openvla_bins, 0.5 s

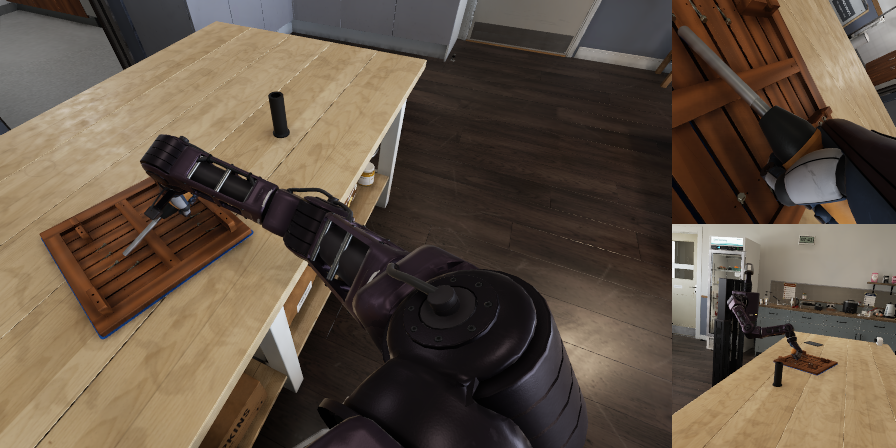R -304 -31 691, 25 52 82, -83 -33 46, 0, tips 31 50 88, 17 31 69, 5 25 65, -7 21 63, -18 23 64. Base. Head -51 50. Camera 1299, 0 -64 -77

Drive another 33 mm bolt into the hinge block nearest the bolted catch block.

124 136 130 132 127 128 0 128 128 128 128 127 127 128 128 128 128 128 128 128 128 128 128 128 128 128 128
